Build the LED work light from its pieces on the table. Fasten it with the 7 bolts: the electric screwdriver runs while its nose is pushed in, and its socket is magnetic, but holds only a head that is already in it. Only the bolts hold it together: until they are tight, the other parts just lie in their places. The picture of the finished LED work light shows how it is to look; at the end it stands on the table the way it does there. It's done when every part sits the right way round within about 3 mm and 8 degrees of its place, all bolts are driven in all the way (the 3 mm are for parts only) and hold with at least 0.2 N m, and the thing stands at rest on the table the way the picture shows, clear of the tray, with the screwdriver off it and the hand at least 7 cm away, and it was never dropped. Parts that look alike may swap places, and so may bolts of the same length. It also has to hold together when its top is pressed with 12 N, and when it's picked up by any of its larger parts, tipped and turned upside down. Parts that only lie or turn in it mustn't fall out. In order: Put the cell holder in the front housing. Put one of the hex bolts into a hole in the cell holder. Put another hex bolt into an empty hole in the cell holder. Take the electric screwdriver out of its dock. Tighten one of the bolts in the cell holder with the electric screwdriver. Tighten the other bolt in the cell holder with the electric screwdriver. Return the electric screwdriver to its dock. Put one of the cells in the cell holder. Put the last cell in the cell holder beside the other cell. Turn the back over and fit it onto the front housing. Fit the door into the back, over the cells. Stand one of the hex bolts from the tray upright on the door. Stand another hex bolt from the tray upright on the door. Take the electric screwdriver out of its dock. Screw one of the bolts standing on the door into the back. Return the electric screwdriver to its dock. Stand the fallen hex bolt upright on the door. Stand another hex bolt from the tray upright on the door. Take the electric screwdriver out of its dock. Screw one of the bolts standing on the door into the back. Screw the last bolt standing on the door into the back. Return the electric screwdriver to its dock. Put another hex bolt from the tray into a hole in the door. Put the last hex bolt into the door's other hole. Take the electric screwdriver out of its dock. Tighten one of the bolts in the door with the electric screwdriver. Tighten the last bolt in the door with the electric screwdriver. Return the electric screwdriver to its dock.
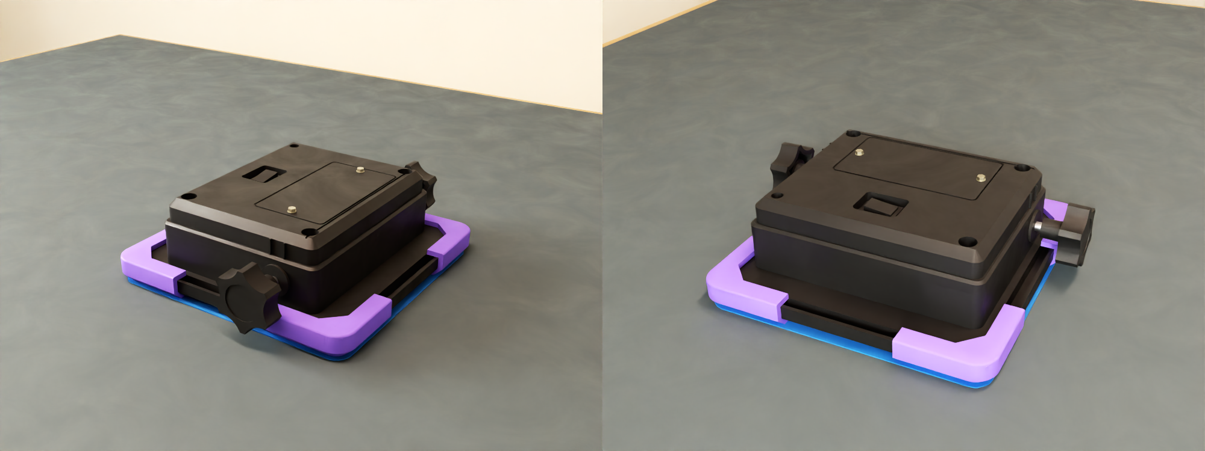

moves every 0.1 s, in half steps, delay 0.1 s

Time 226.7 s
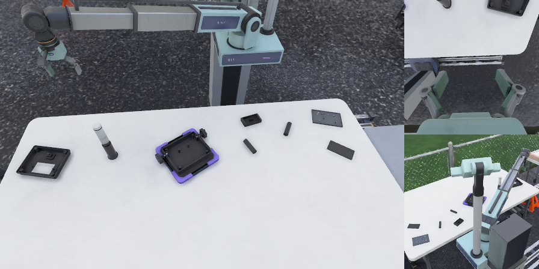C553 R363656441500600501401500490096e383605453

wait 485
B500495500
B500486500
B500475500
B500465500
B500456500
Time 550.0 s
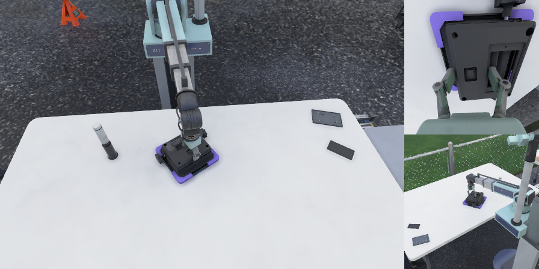C553 R488718390495600508441491580070e486658410

R501508502
R501506502496500502500
hold
hold
hold
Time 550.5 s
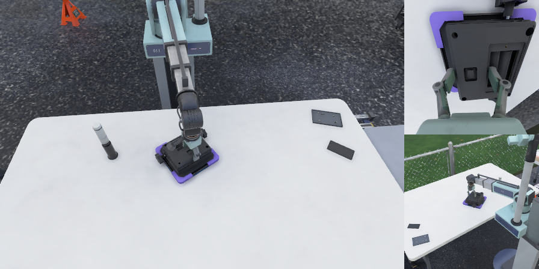C553 R488720390494600505441492580070e486659412

hold
hold
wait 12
R500500500
R500504500
R500508500
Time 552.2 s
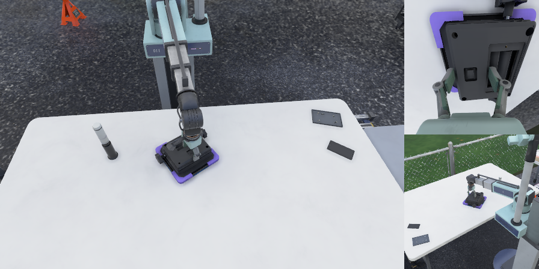C553 R488720390494600506441492580070e486659411

hold
hold
hold
hold
hold
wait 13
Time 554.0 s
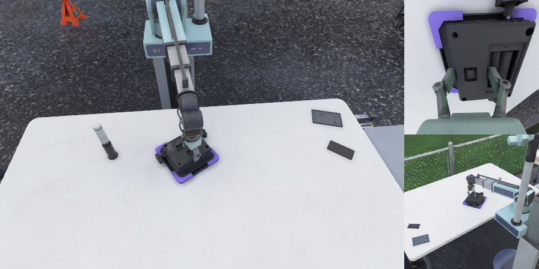C553 R488720390494600506441491580070e486659411

hold
hold
hold
hold
hold
hold
hold
hold
hold
hold
R499504498496500502500
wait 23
R498504496496500502500
hold
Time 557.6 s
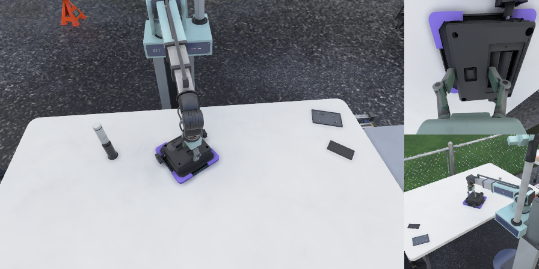C553 R488720390493600506441491580070e487659411

hold
hold
R498500501500498500500
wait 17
R499502498500500500514
R499502498500500500510
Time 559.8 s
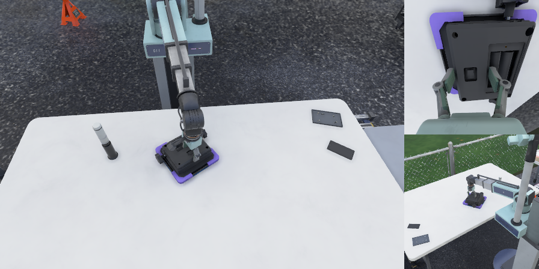C553 R488721390492600504441492580070e487660412

hold
hold
hold
hold
hold
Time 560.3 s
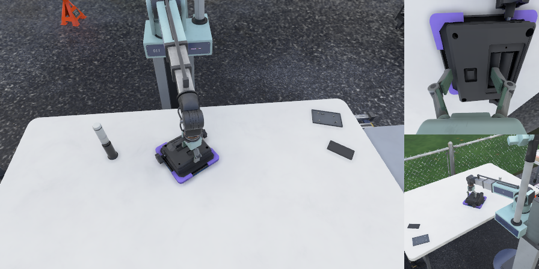C553 R488721390492600504441492580080e487660412

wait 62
R498490501
R498468501
R512448501500494500500
R541436503496484497500
R578442505495472498500
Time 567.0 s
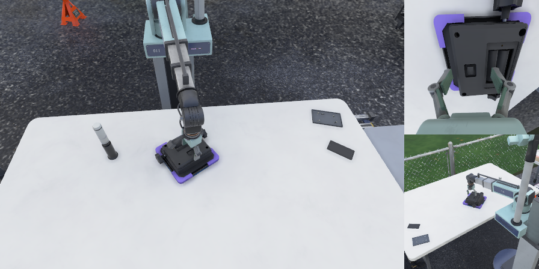C553 R491713390493600503437493577080e488654412

R608454508494462496500
R627470510496456497500
R635482513498452496500
R637490514498452496503
R638494516498452496500
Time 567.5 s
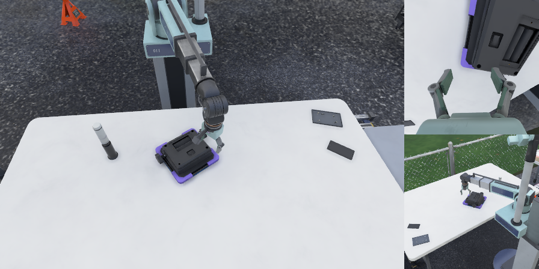C553 R518707392494600499416496554083e509648416

R638496516498452496495
R637498514499452498500
R636500515499452498500
R636502515499454498500
R636502515501454497500
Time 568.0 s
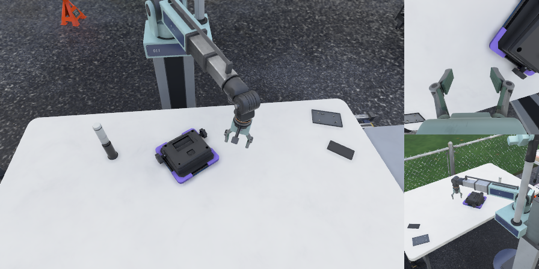C553 R543707394496600496403497525077e532648418

R637502514501456497500
R637504514501456497500
R637506514499456498503
R636506515499456498497
R637508514499458498500
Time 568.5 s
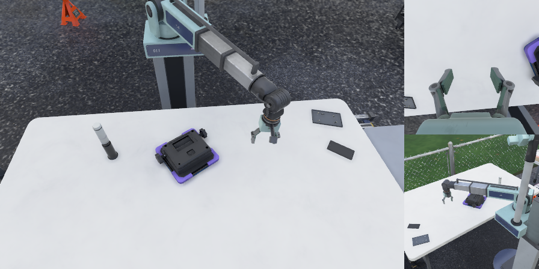C553 R575708397498600495401498490076e557649419

R637508514501458497500
R637510514501460497500
R637512514501460497500
R636516515499460498500
R637518514500460500500
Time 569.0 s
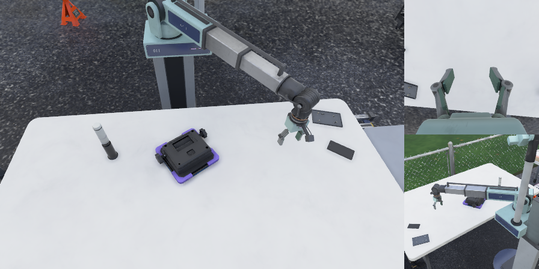C553 R600710400501600496406499465074e582651420

R636520515500460500500
R635522513500462500500
R634524516502462499500
R634528516502462499500
R634530516502462499500
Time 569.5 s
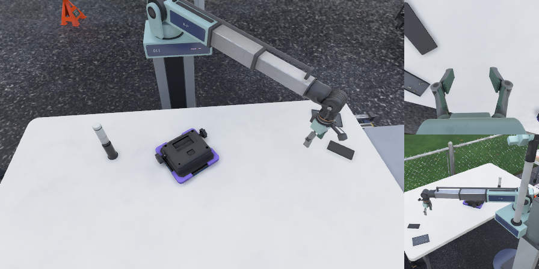C553 R628715403501600497420499440074e608655420

R633536514500464500500
R632540512500466500500
R628546512501466502500
R619554512503468501500
R602560514504474503500
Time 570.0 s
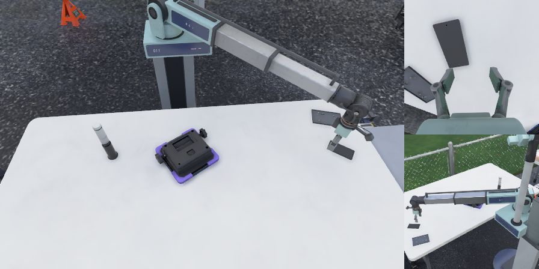C553 R655723405501600498438499422074e634663421

R573566509504482503500
R547558506504488503500
R524536504
hold
hold
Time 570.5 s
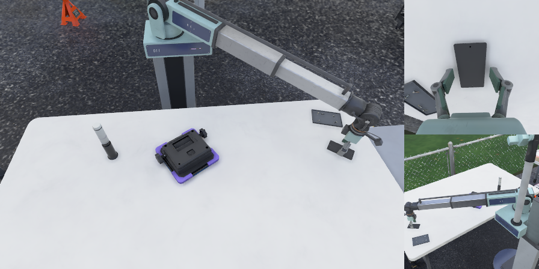C553 R666733406500600500445500416074e645672420

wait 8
R500502500
hold
R500508500
R500514500
R500516500
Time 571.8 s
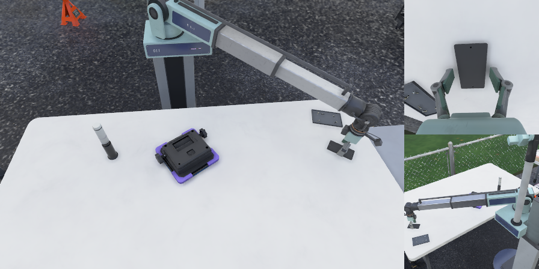C553 R666734406500600500445500416074e645673420

hold
hold
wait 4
R500500500500500500482
hold
hold
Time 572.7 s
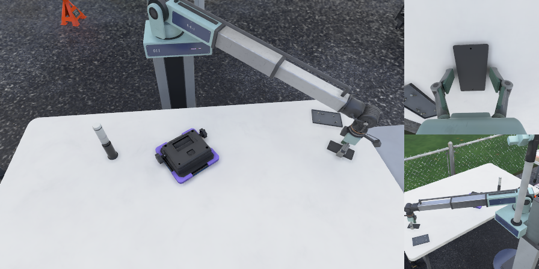C553 R666736406500600500445500416061e645675420

hold
R500502500
R500502500500500500495
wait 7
R500498500
R497476499
R490452498499502498500
R463428496498508496500
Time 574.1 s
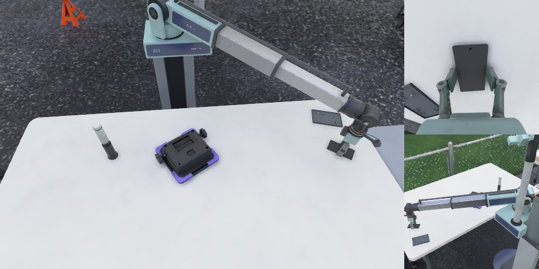C553 R665733406500600500445500417061e644672420

R429422496497516495500
R399430497497524495500
R381440497497530495500
R370454498498532496500
R365460496499534498500
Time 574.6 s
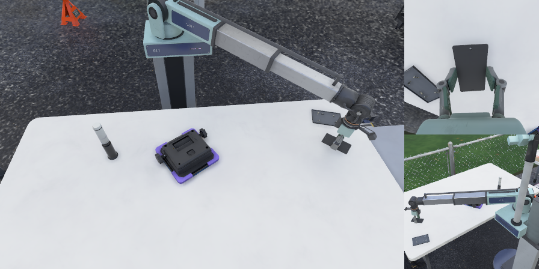C553 R649720406503600498434500425061e623659422

R361466497499534498500
R361470496499536498500
R361476496499536498500
R360480494500536500500
R359482496502536499500
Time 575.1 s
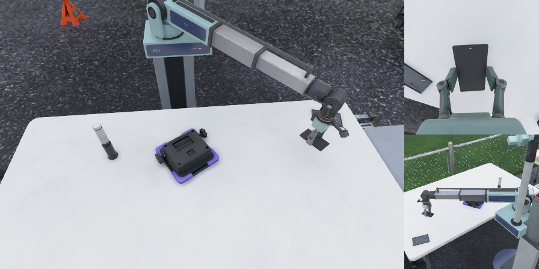C553 R620713405504600496417502444061e595654424

R356484495502538499500
R356484495502538499500
R356484495500538500500
R358486495500540500500
R359488496500540500500
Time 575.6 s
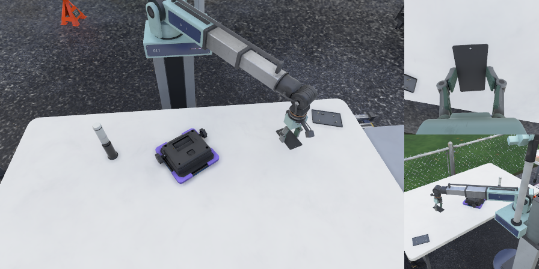C553 R587709404504600496404503471061e567650425

R359492496502542499500
R357494497502542499500
R357494497502542499500
R357494497500542500500
R359494496501544502500
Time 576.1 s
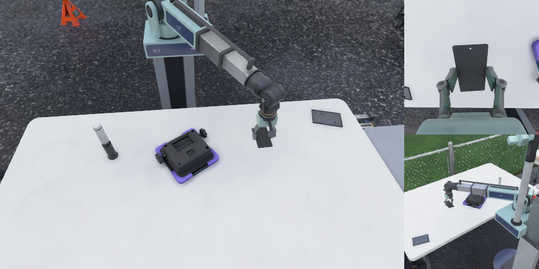C553 R561708404504600495400504498061e540649427

R359496496501544502500
R359498496503546501500
R359500496502546499500
R359502496502548499500
R358504495502548499500
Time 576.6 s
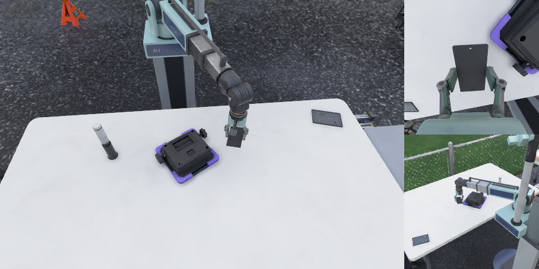C553 R531707403503600496405504530061e515648429

R356506495503548501500
R355508494503548501500
R356512495504550503500
R358514495504550503500
R366518497504548503500
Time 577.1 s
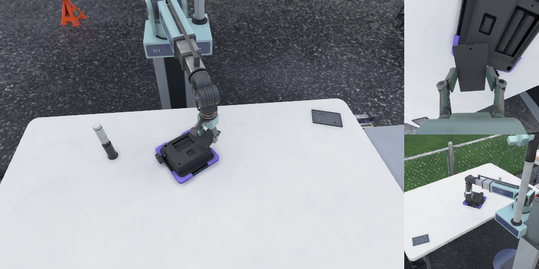C553 R501709403502600497421503561061e490650429

R379522498505542502500
R406528498505534502500
R435530498505524502500
R463522498
hold
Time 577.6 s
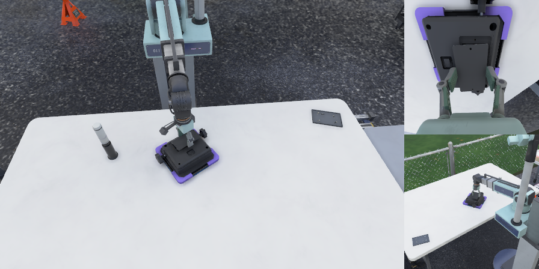C553 R480715402500600500440500580061e475654427

hold
hold
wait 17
R500502500
R500508500504500503500
R499514498509500505500
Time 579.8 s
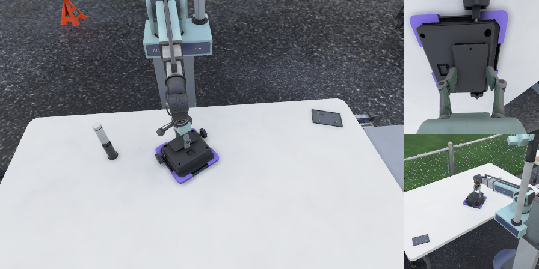C553 R479716402499600501441499580061e475655427

R499514498510500506500
R499510498
hold
hold
hold
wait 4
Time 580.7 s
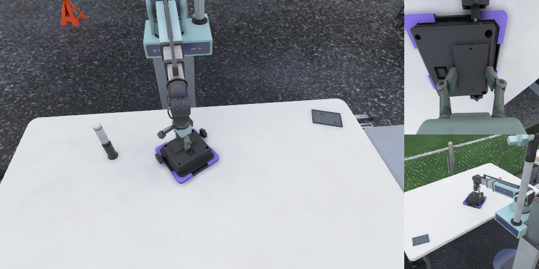C553 R479717402497600504441495580060e476656424

hold
hold
hold
hold
hold
hold
hold
hold
R500502500
R500504500
hold
hold
R502504499
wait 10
R500504500502500499515
R500504500502500499508
hold
hold
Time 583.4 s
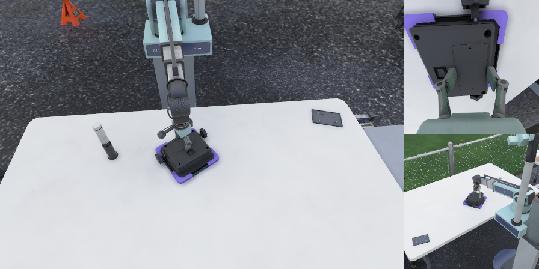C553 R479718402498600505441495580075e476657424

hold
hold
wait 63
R500498500
R503480501
R507458501498500501500
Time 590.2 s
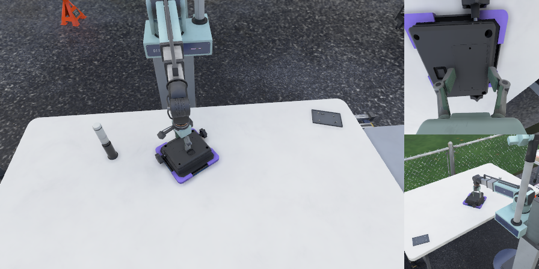C553 R479717402498600505441495580069e476656424

R536446511496500500500
R570448522493498499503
R604458532493498499503
R622472537493498499489
R632482539495498498500
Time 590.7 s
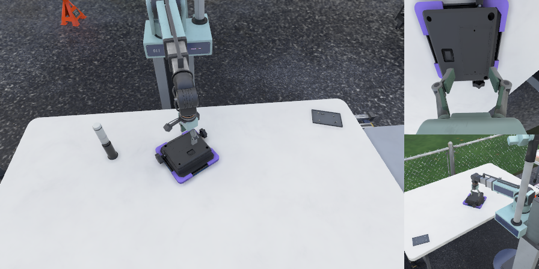C553 R491708405498600501440498580072e488648430

R634488540496498497480
R634492540498498496500
R634494540498498496493
R636498539498498496500
R636498539498498496494
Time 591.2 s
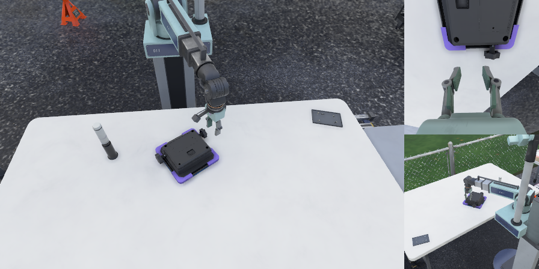C553 R519706413499600498439500579045e511646438

R636500539498500496500
R634502540498500496494
R634504540498500496500
R634504540500500496494
R634504540500502496500
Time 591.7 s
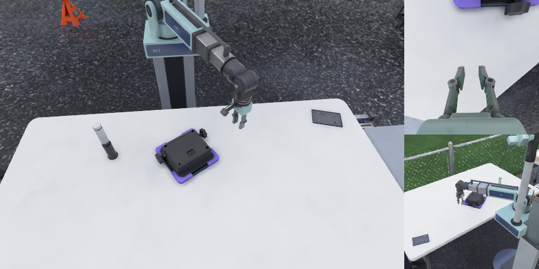C553 R547706421500600497439503579025e534647444

R633506543500502496494
R633508541500504496500
R633510541501504497497
R632512539501504497500
R633514541501504497500
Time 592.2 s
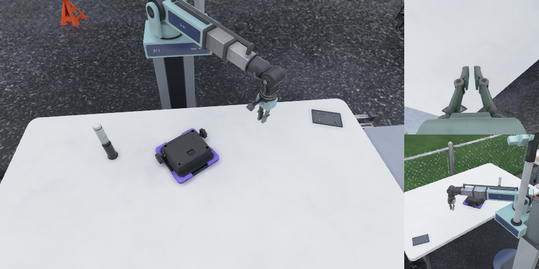C553 R577708430502600497441504580011e558648450

R633514541501506497500
R633516543501506497500
R635518542503508496500
R635520542503508496500
R633520541503508496500
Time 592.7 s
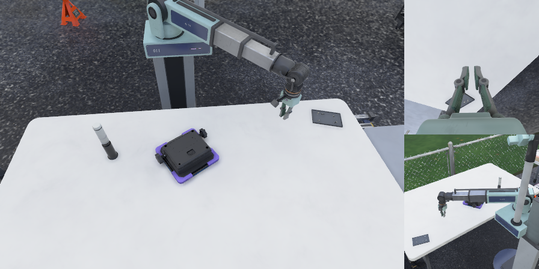C553 R602711438503600497444504583011e583652455

R633522541502508499500
R631526542502510499500
R630530540502510499500
R629536538502510499500
R626542537503510501500
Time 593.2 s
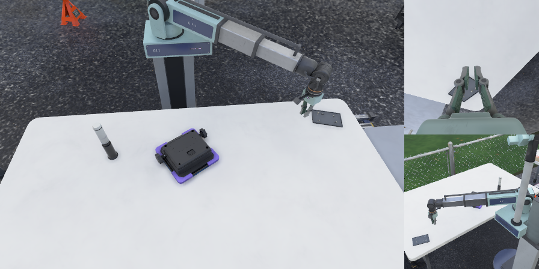C553 R630716446504600498450503586011e609657460

R621550535504512503500
R609558534504510503500
R586562528504508503500
R558560519504506503500
R532544511502504504500
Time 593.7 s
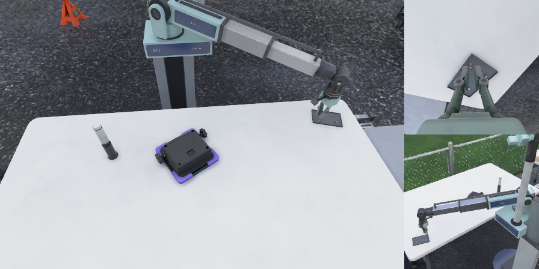C553 R652727452501600500456501590011e630667464

R513526505
hold
hold
hold
hold
